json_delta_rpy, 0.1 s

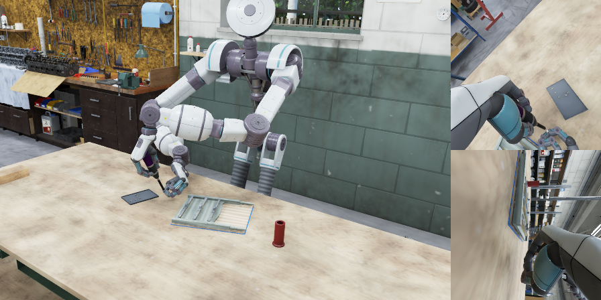R 677 -53 798, 84 -14 -53, 27 95 18, 0, tips 24 50 133, 28 65 135, 9 54 86. L 749 -72 945, -45 14 -89, -87 19 46, 23, tips 20 -30 153, 33 -72 154, 7 -74 154. Base. Camera 1921 1086 1608, -79 -52 -33, -56 83 3

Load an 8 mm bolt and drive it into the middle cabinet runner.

{"left": {"position": {"x": -3.1, "y": 0.7, "z": -3.0}, "grip": 0.07}}
